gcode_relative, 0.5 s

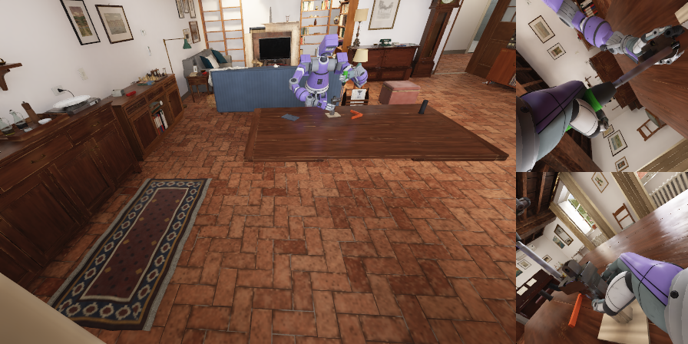R 651 27 852, -20 95 -26, 98 21 0, 30, tips 16 26 124, 21 71 125, 4 71 125, -12 72 123. L 699 70 1076, 92 -37 -10, 38 92 9, 0, tips 14 -39 123, 18 -47 124, 6 -40 76, -10 -38 73. Base. Camera 2652 -482 1571, -80 -9 -59, -7 100 -5

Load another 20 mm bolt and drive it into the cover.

T1 G91 G1 X0.0 Y0.0 Z0.0 A0.0 B0.0 C0.0 S15.1
T2 G91 G1 X0.4 Y-0.4 Z-6.2
